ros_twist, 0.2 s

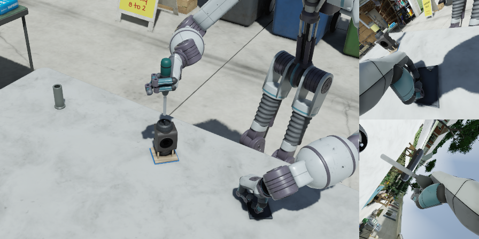R 754 -79 341, 97 -26 -2, 26 96 3, 0, tips 48 75 129, 29 48 84, 8 48 83. L 600 332 5, 0 0 -100, 15 99 0, 4, tips 24 -41 133, 27 -75 135, 8 -54 92. Base. Camera 1482 913 1112, -54 -59 -60, -76 64 5

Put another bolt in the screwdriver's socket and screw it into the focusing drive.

right_twist: {linear: {x: 0.000, y: 0.000, z: 0.000}, angular: {x: 0.00, y: 0.00, z: 0.00}}
right_gripper: {position: 0.000}
right_thumb: {thumb_x: 0.000, thumb_y: 0.000, thumb_z: 0.000}
right_index: {index_x: 0.000, index_y: 0.000, index_z: 0.000}
right_middle: {middle_x: 0.000, middle_y: 0.000, middle_z: 0.000}
left_twist: {linear: {x: 0.004, y: 0.014, z: -0.004}, angular: {x: 0.00, y: 0.00, z: 0.00}}
left_gripper: {position: 0.003}
left_thumb: {thumb_x: 0.000, thumb_y: 0.000, thumb_z: 0.000}
left_index: {index_x: 0.000, index_y: 0.000, index_z: 0.000}
left_middle: {middle_x: 0.000, middle_y: 0.000, middle_z: 0.000}
cmd_vel: {linear: {x: 0.000, y: 0.000}, angular: {z: 0.00}}
